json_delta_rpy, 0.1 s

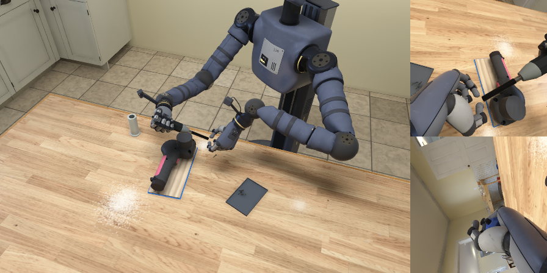R 672 98 306, 0 72 70, 72 48 -50, 0, tips 37 64 102, 20 37 70, 6 36 70, -10 34 69, -23 33 68. L 516 141 149, 27 -72 -64, -69 -61 39, 4, tips 18 -33 107, 18 -61 108, 6 -43 75, -10 -41 65, -21 -40 59. Base. Camera 992 856 1016, -38 -60 -70, -84 53 0

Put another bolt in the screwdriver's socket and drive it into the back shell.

{"left": {"position": {"x": -0.3, "y": 0.7, "z": -0.4}}}
